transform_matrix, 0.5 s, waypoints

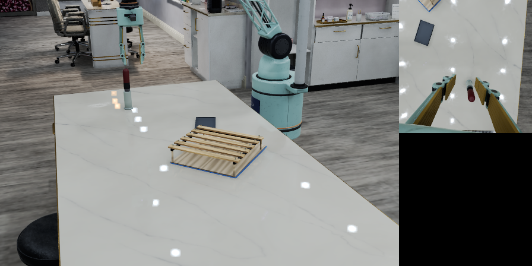R 818 104 278, 0 3 -100, 99 -10 0, 64. Base. Camera 1115 2313 786, -25 -89 -38, -96 28 -1
matrix: 0.103 0.995 -0.002 0.818 0.994 -0.103 0.027 0.104 0.026 -0.004 -1.000 0.278; gripper: 0.064
base: 0.000 0.000 0.000

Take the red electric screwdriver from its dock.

matrix: 0.289 0.957 0.004 0.841 0.957 -0.289 -0.001 0.021 0.000 0.004 -1.000 0.262
